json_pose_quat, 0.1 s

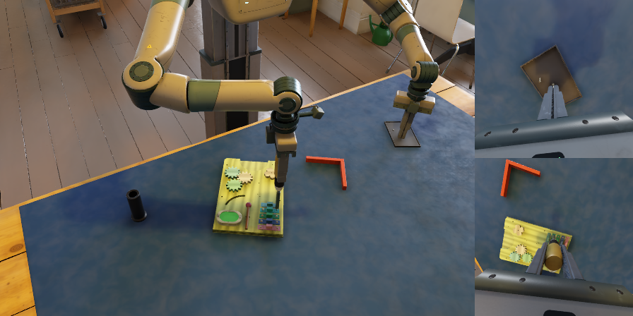R 597 -212 952, 1 2 -100, 90 -43 0, 34. L 510 404 776, 5 -7 -100, 75 66 0, 2. Base. Camera 1206 -673 1736, -64 34 -69, 47 88 0
{"right": {"position": [0.597, -0.212, 0.952], "rotation": [0.004, -0.846, -0.533, -0.009], "gripper": 0.034}, "left": {"position": [0.510, 0.404, 0.776], "rotation": [0.039, 0.414, 0.909, -0.020], "gripper": 0.002}, "base": [0.000, 0.000, 0.000]}

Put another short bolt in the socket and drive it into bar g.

{"right": {"position": [0.596, -0.213, 0.950], "gripper": 0.000}, "left": {"gripper": 0.000}}
